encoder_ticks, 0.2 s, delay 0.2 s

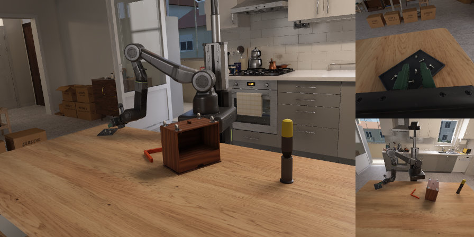R joints 78 72 98 -153 59 -2, 152 -617 49, -22 -89 -39, -97 26 -4, 22. Torso joints 495. Base. Camera 1608 633 503, -86 -45 -23, -45 89 -7
2941,2868,3163,312,2718,2022,22,495,0,0,2048

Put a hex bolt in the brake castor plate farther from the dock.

2956,2891,3135,283,2701,1994,22,495,0,0,2048
